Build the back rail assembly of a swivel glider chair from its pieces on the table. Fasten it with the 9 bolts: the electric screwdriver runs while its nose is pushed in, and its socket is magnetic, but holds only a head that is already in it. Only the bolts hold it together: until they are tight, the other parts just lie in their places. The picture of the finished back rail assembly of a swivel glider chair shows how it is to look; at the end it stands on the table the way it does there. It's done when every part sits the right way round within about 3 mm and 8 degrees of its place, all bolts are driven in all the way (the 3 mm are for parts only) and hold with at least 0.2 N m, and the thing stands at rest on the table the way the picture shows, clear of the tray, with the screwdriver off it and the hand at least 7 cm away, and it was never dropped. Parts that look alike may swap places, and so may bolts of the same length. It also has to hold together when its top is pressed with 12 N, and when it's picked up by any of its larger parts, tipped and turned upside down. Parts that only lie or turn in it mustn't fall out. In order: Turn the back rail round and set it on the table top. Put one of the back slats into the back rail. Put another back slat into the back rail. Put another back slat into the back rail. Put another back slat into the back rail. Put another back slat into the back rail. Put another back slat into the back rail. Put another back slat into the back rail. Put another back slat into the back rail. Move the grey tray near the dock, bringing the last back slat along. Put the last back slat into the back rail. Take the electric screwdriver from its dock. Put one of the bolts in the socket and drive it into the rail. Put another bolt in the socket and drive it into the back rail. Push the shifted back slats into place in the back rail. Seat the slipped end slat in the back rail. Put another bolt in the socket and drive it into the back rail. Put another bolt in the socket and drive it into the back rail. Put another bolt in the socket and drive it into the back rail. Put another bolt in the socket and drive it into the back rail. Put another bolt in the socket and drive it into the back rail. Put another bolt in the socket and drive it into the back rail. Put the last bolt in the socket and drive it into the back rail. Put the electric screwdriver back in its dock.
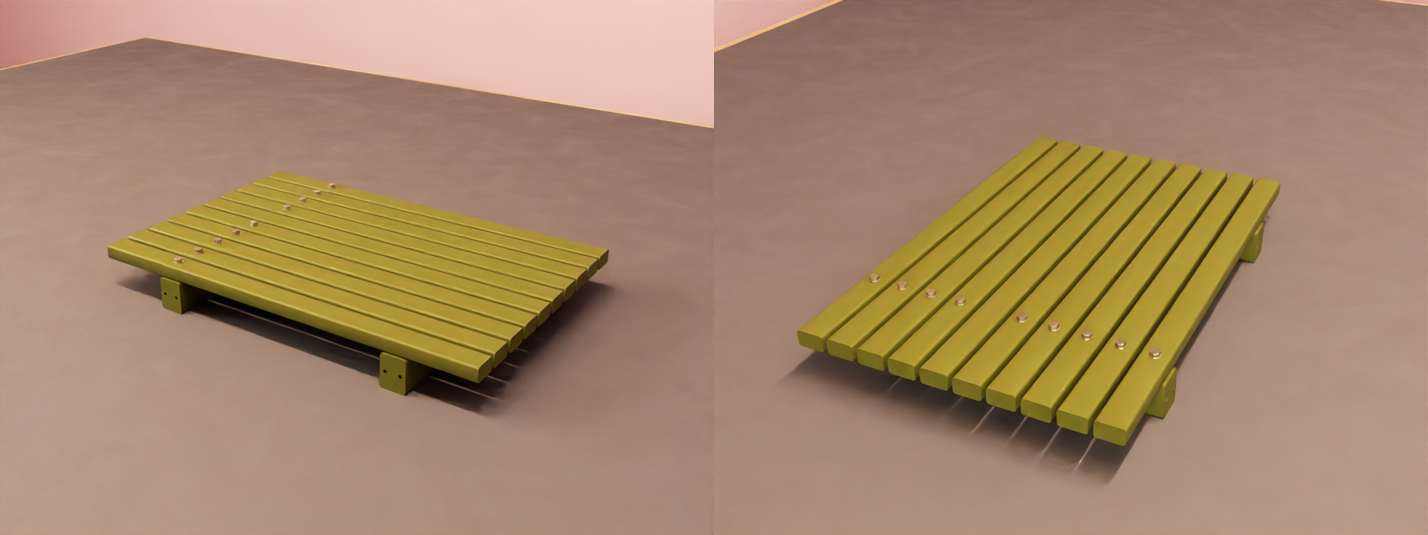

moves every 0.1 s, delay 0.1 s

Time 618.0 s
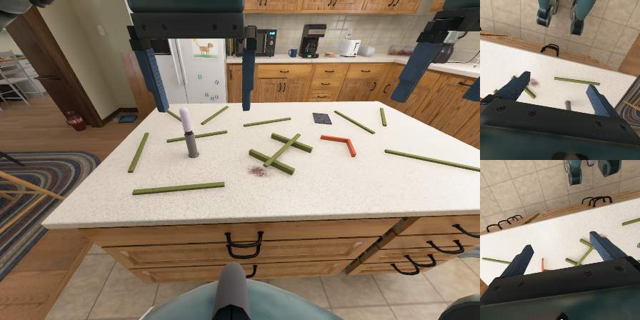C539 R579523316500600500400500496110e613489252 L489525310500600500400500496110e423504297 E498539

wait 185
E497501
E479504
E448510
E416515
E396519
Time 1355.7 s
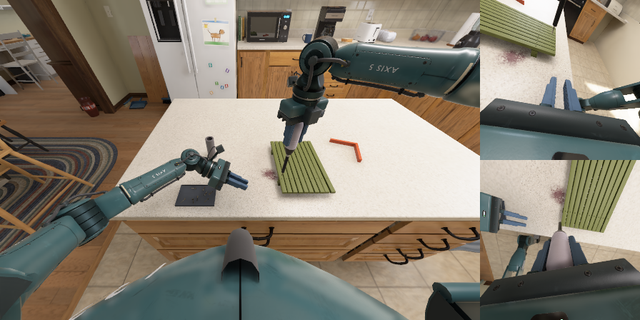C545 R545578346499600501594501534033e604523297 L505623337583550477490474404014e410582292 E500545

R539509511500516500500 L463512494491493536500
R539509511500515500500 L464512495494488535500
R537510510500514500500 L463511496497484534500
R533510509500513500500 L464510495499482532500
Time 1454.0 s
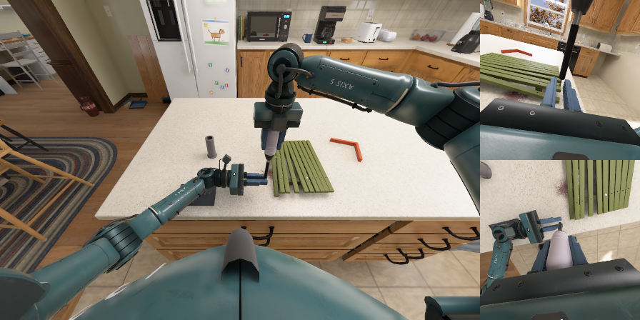C545 R524580342500600500600500501033e590536307 L527616341600500497497500400014e430602282 E500545

R500499500
hold
hold
hold
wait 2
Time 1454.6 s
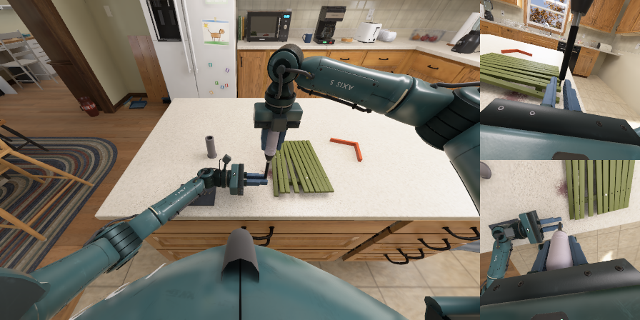C545 R524580342500600500600500500033e590536307 L527616341600500497497500400014e430602282 E500545

hold
hold
hold
hold
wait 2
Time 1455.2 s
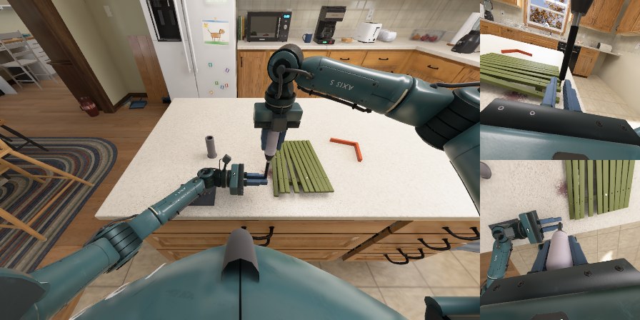C545 R524580342500600500600500500033e590536307 L527616341600500497497500400014e430602282 E500545

hold
hold
hold
hold
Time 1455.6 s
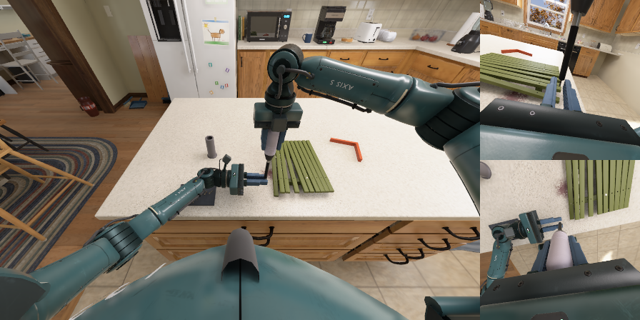C545 R524580342500600500600500500033e590536307 L527616341600500497497500400014e430602282 E500545

hold
hold
hold
L500499500500500500486
hold
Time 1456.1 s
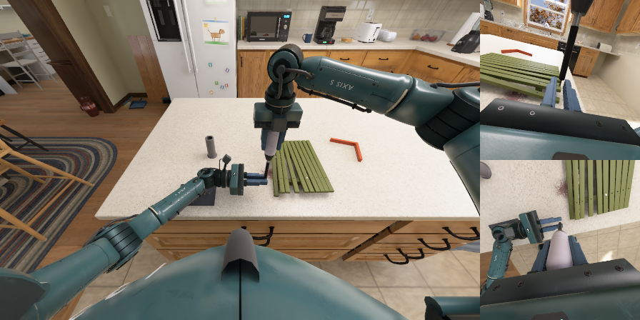C545 R524580342500600500600500500033e590536307 L527616341600500497497500400014e430602282 E500545

L500500500
hold
hold
R500501500
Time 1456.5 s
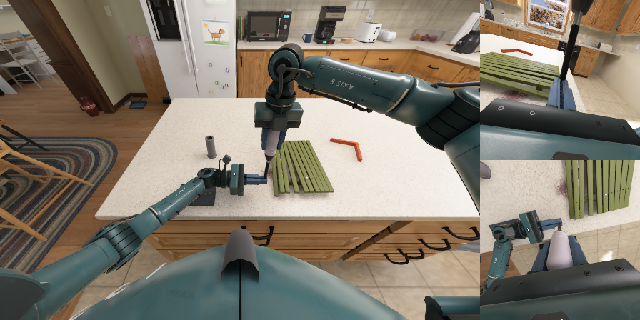C545 R524579342500600500600500500033e590535307 L527617341600501497497500400001e430602282 E500545

R500501500
hold
hold
hold
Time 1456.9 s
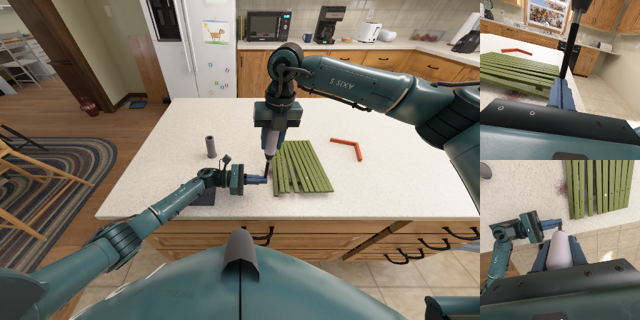C545 R524579342500600500600500500033e590535307 L527617341600501497497500400001e430602282 E500545

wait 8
R500500500
R500499500
hold
R500499499
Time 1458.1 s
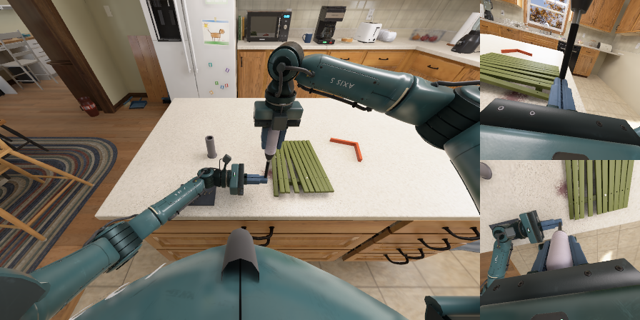C545 R524579342500600500600500500033e590535307 L527616341600500497497500400001e430602282 E500545

hold
R500499500
hold
hold
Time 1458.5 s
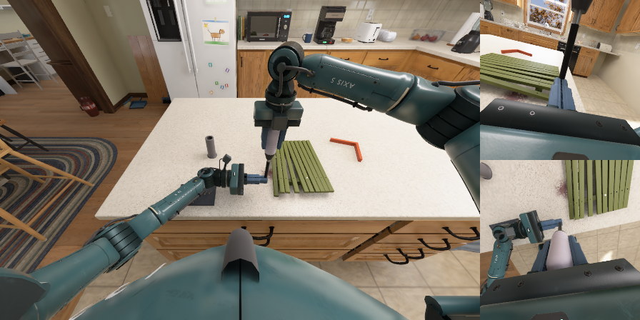C545 R524579342500600500600500500033e590535307 L527616341600500497497500400001e430602282 E500545

hold
hold
hold
hold
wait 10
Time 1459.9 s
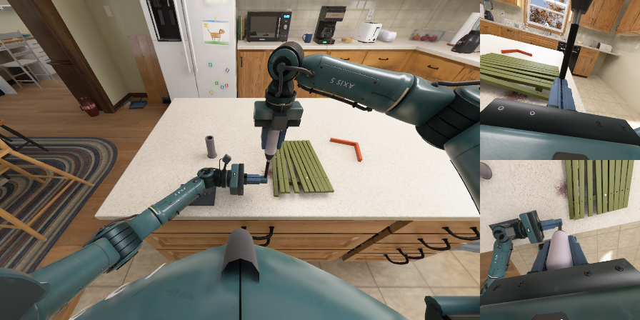C545 R524579342500600500600500500033e590535307 L527616341600500497497500400001e430602282 E500545

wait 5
R500498499
R500497499
R500496500
hold
hold
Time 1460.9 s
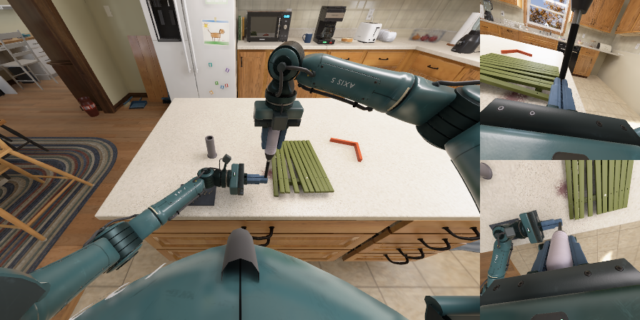C545 R524578342500600500600500500033e590535307 L527616341600500496496500400001e430602282 E500545

hold
hold
hold
hold
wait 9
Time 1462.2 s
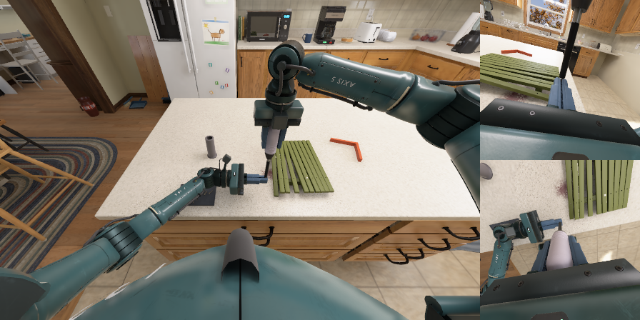C545 R524578342500600500600500500033e590535307 L527616341600500497497500400001e430602282 E500545

hold
hold
hold
hold
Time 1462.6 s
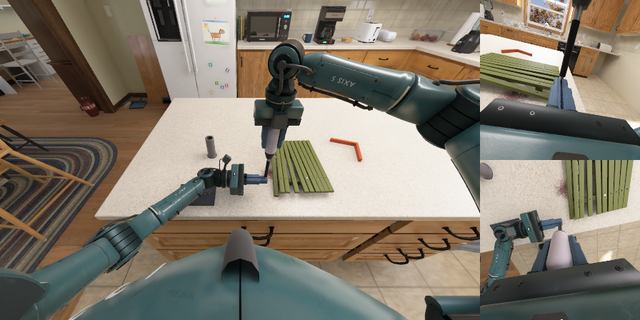C545 R524578342500600500600500500033e590535307 L527616341600500497497500400002e430602282 E500545

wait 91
R500500499
R500501499
hold
R500501499
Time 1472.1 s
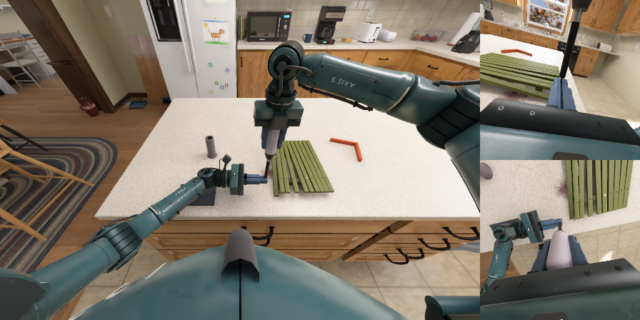C545 R524578342500600500600500500033e590535307 L527616341600500497497500400002e430602282 E500545

R500502500
hold
hold
R500501499
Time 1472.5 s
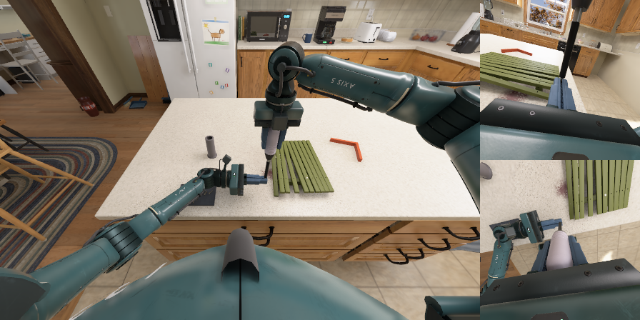C545 R524579342500600500600500500033e590535307 L527617341600501497497500400002e430602282 E500545

hold
hold
hold
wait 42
R500501500499507500500
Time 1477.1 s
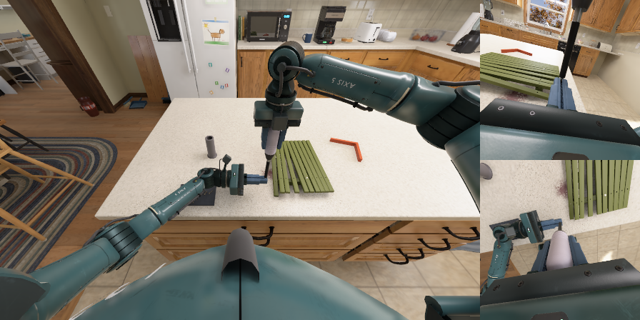C545 R524579342500600501600500500033e590535307 L527617341600501497497500400002e430602282 E500545

R500501499499520500500
R500501499500530500500
R500501499500533500500
R500501499499532500500
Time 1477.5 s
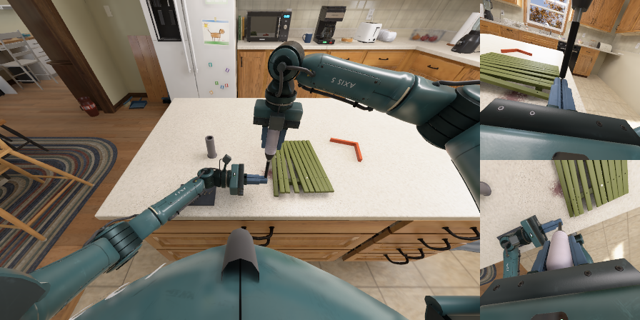C545 R524578342500600501597500476033e591535307 L527616341600500496496500400001e430602282 E500545

R500501499499530500500
hold
R500501499499494500500
R500501500499477500500
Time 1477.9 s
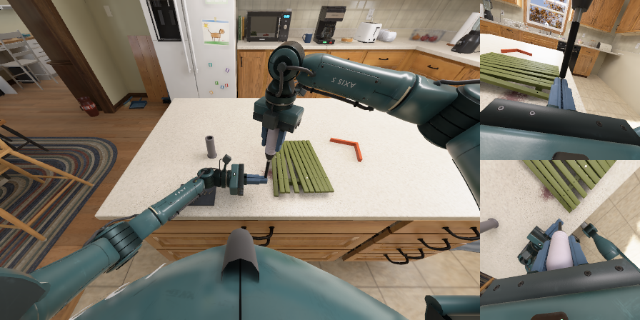C545 R525578342500600501581500441033e591535307 L527616341600500496496500400001e430602282 E500545

R500501500499470500500
R500501500499468500500
R501500500499467500500
R500500499500467500500
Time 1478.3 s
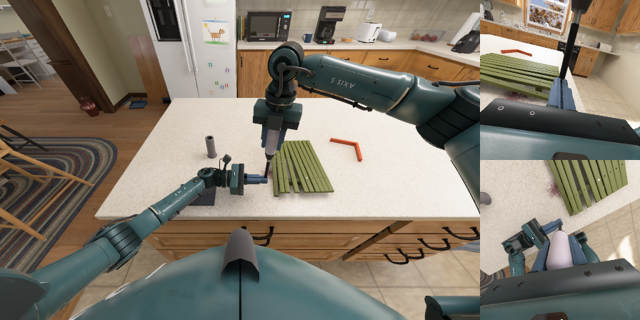C545 R525579342500600500599500483033e590535307 L527616341600500497497500400002e430602282 E500545

R500500499500467500500
R500500499499467500500
R500499500499467500500
R500499499500469500500
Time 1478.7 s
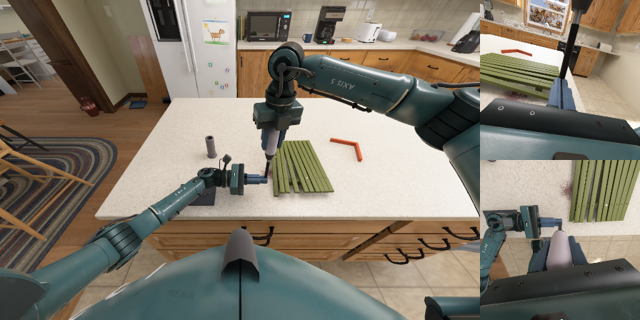C545 R524579342500600500597500526033e590536307 L527616341600500497497500400002e430602282 E500545

R500500499500473500500
R500500500499481500500
R500500500499491499500
hold
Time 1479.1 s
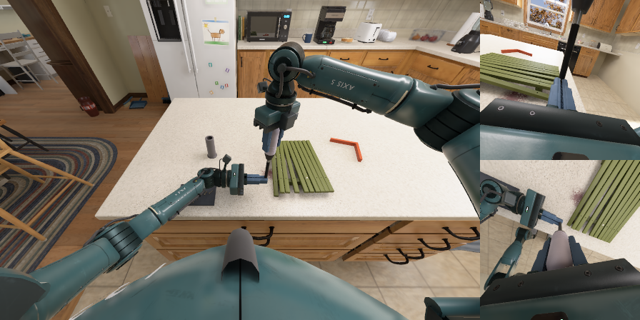C545 R524579342499600500579500562033e590536307 L527616341600500497497500400002e430602282 E500545

hold
hold
hold
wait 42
L500499500500500500514
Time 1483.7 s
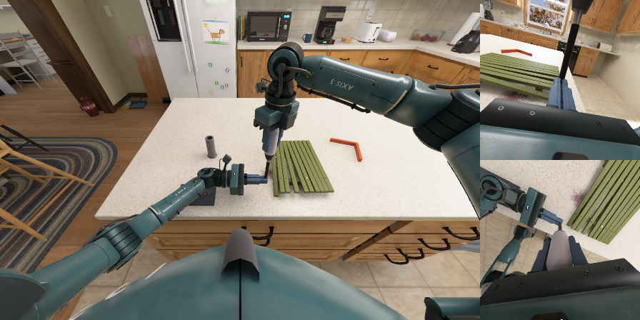C545 R524579342500600500578500562033e590536307 L527616341600500497497500400002e430602282 E500545

R500501500 L500499500500500500506
R500503500
hold
L500500500500500500505
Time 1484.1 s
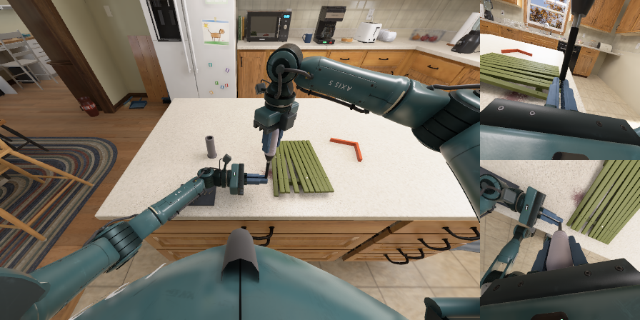C545 R524580342500600500578500562033e590537307 L527616341600500497497500400006e430602282 E500545

hold
hold
L500499499
R499496500
R499489500
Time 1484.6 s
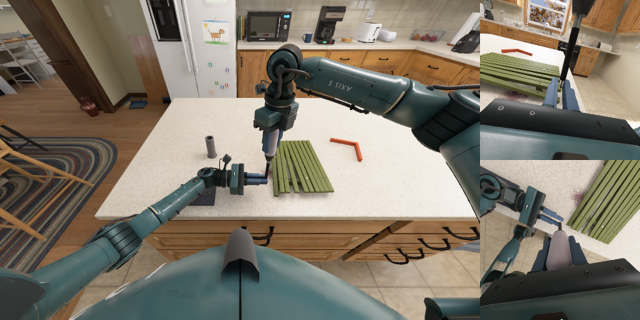C545 R524580342500600499578500562033e590537307 L527616341600501497497500400010e430602282 E500545

R499484500501505500500
R500486500501517500500
R501490499500527500500e502492499
R501493499500532501500
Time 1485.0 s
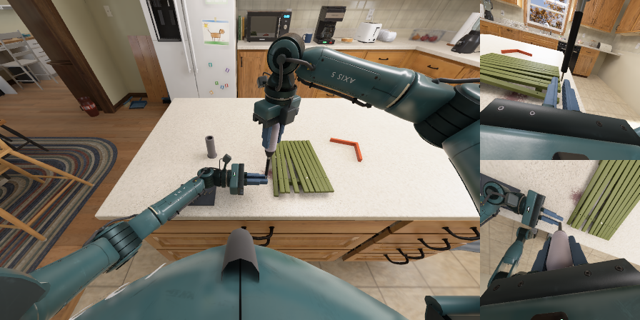C545 R524575342500600500585500553033e589534308 L527616341600500497497500400011e430602282 E500545

R500495499501532500500
R500497500500528500500
R500496501500521500500
R500497500500511500500
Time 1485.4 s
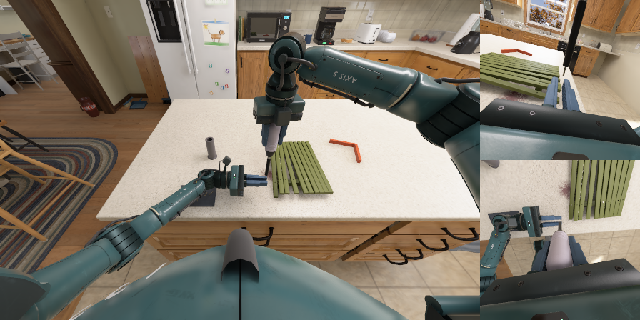C545 R524575342500600500600500507033e590534307 L527618341600500497497500400011e431602282 E500545

hold
hold
R500499500
hold
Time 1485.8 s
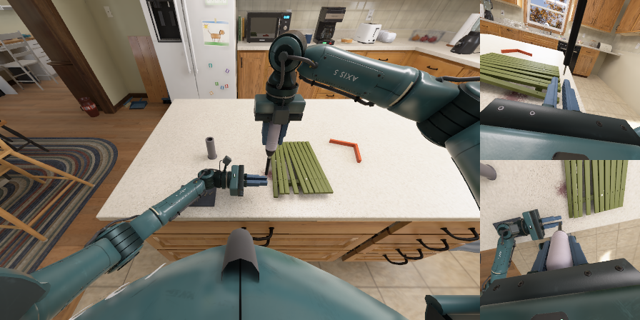C545 R524574342500600500600500501033e590534307 L527618341600500497497500400011e431602282 E500545

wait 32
R502500500
R512502503
R524504506
R537507509
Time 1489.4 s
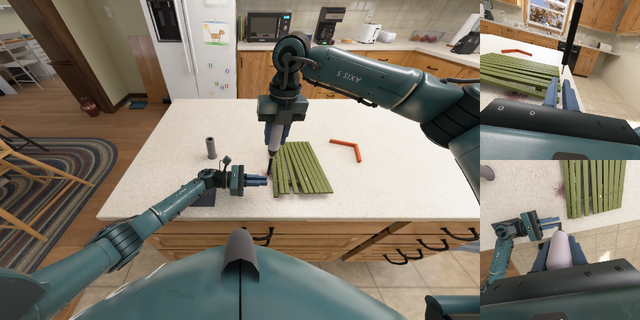C545 R530575343500600500600500501033e594535306 L527618341600500497497500400011e431602282 E500545

R546509510
R550510511
R551510511500499500500
R550510511
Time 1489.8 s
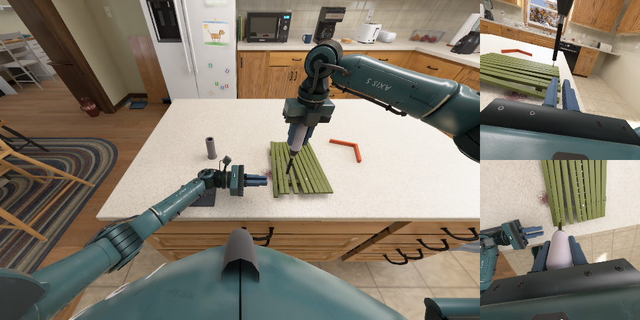C545 R547579347500600500600500501033e603537300 L527618341600500497497500400011e431602282 E500545

R549511511
R548511511
R545511511
R531513507500499500500
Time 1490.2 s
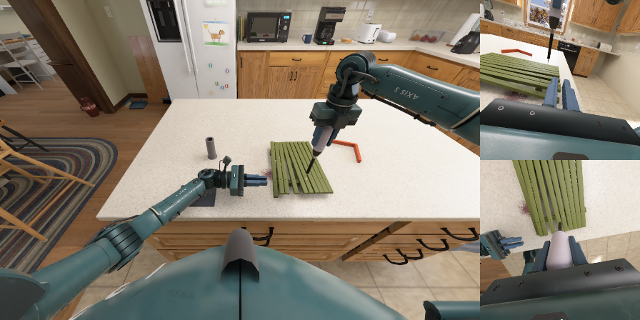C545 R571585352500600500600500502033e614540291 L527618341600500497497500400011e431602282 E500545

R517513504
R506508502
hold
hold
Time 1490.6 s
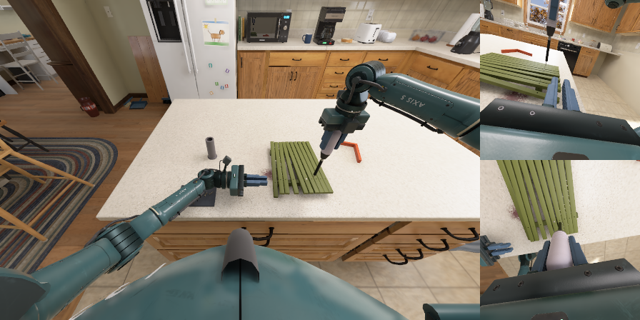C545 R575589353500600500600500503033e615542290 L527618341600500497497500400011e431602282 E500545

hold
hold
hold
hold
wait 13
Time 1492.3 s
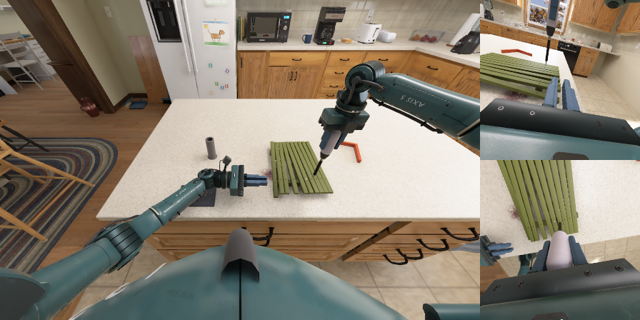C545 R575589353500600500600500503033e615542290 L527618341600500497497500400011e431602282 E500545

hold
hold
hold
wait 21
R500502500501500500500
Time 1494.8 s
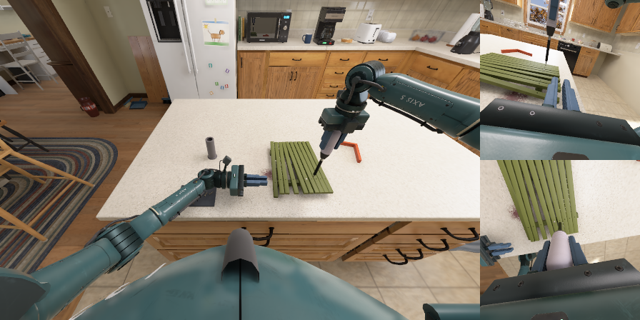C545 R575589353500600500600500503033e615542290 L527618341600500497497500400011e431602282 E500545

R499506500
R499507500
R499505500
R499503500
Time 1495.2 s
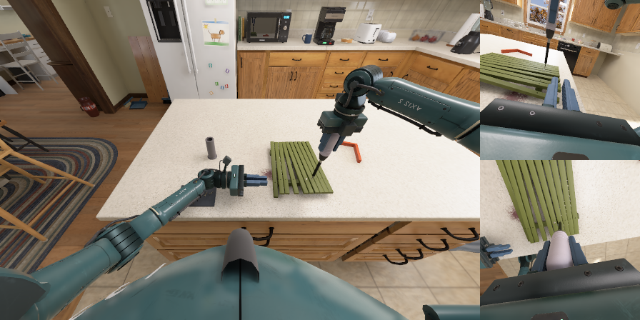C545 R575592354500600501600500503033e615543290 L527618341600500497497500400011e431602282 E500545

hold
hold
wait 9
R501499500
R501500500
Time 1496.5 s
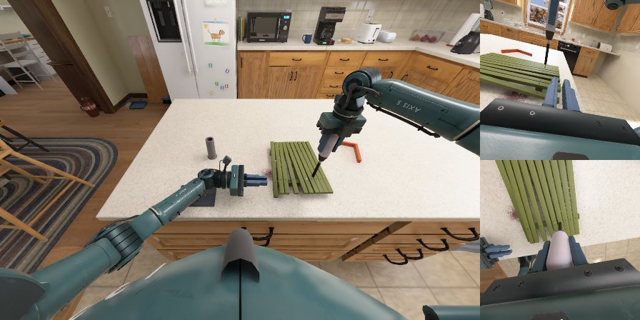C545 R575592354500600501600500503033e615543290 L527618341600500497497500400011e431602282 E500545

hold
R500501500
R500502500
R500503500
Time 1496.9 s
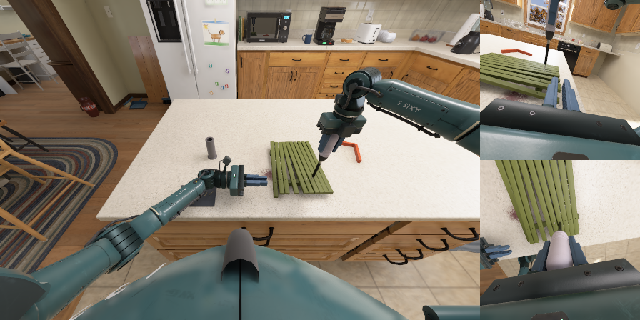C545 R575592354500600501600500503033e615543290 L527618341600500497497500400011e431602282 E500545

R500504500
R500505500
R500506500
R500506500
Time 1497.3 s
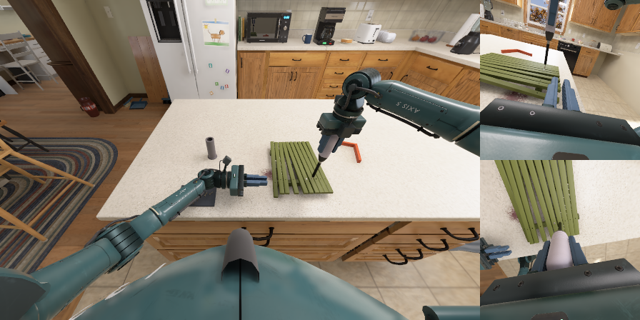C545 R575593354500600501600500503033e615544290 L527618341600500497497500400011e431602282 E500545

R500506499
hold
hold
hold
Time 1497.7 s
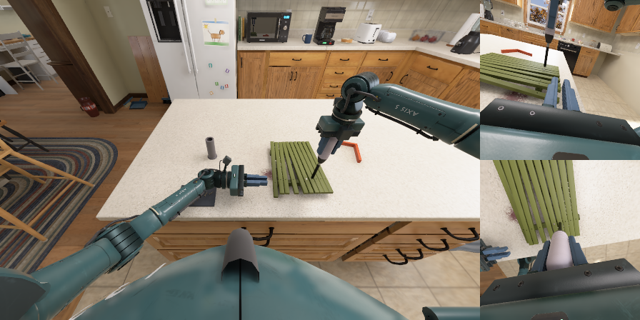C545 R575595354500600502600500503033e616544289 L527618341600500497497500400011e431602282 E500545

hold
hold
hold
hold
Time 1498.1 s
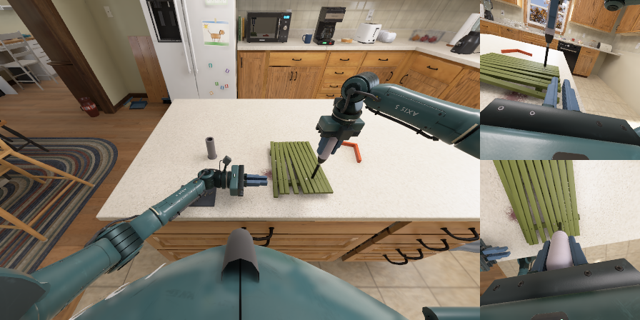C545 R575595354500600502600500503033e616544289 L527618341600500497497500400011e431602282 E500545

hold
hold
hold
R499499500
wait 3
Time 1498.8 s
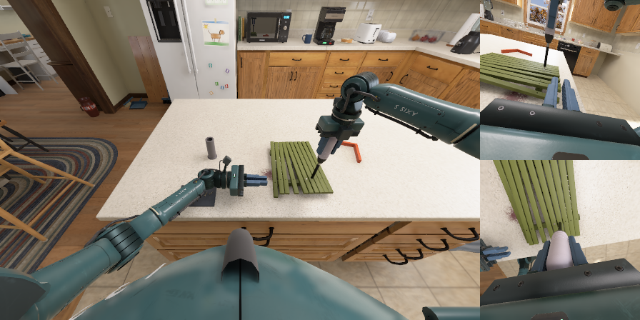C545 R575595354500600501600500503033e615544290 L527618341600500497497500400011e431602282 E500545

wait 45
R500500500
R500503500
R500506500
R500508500
hold
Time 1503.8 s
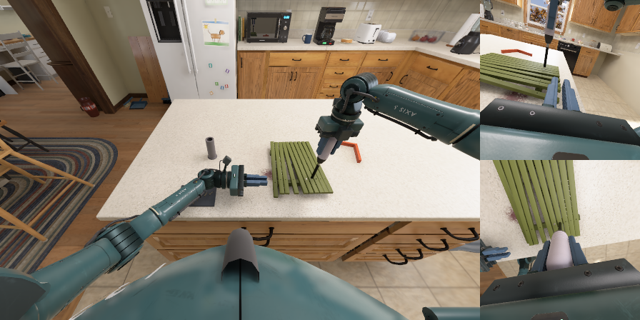C545 R575596354500600501600500503033e615545290 L527618342600500497497500400011e431602282 E500545

hold
R501506499
hold
hold
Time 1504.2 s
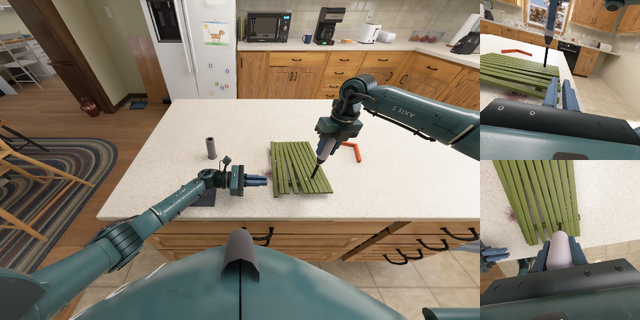C545 R575596354500600502600500503033e615545290 L527618342600500497497500400011e431602282 E500545

hold
R500506500
hold
hold
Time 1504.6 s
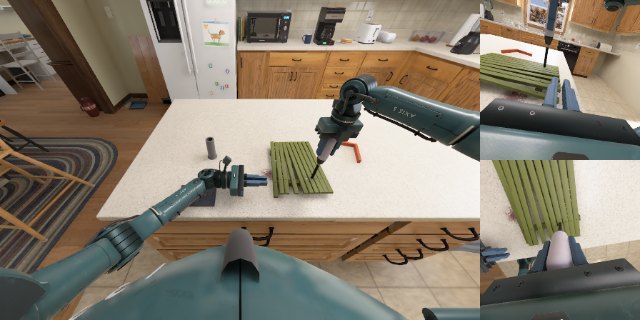C545 R575596354500600501600500503033e615545290 L527618341600500497497500400011e431602282 E500545

hold
hold
R501506499
hold
